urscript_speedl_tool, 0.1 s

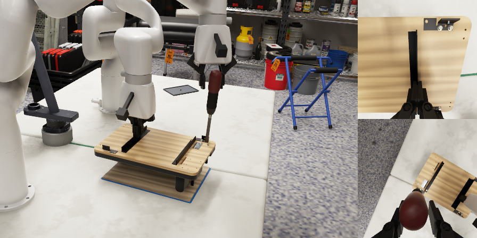R 109 320 1003, 5 97 -23, -99 1 -16, 43. L -97 485 1010, 0 100 0, -93 0 37, 1. Camera 610, 2 40 91, 100 -5 0

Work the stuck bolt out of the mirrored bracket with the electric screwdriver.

speedl(in_tool([0.002, -0.005, 0.002, 0.00, 0.00, 0.00]), a=5) # right
rq_move(129) # right
speedl(in_tool([0.001, 0.000, 0.000, 0.00, 0.00, 0.00]), a=5) # left
rq_move(255) # left
